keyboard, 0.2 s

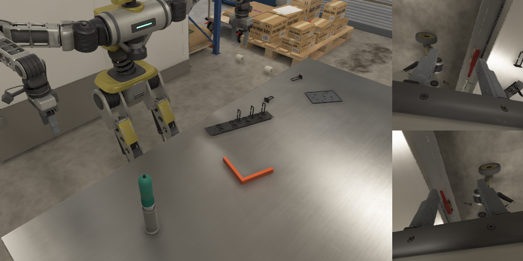R -470 629 824, 0 100 0, -70 0 72, 60. L 211 626 1497, 0 100 -1, 70 0 -72, 60. Base. Camera 1590, 0 62 78, 100 0 0

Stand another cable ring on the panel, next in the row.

B -13 0 0.0
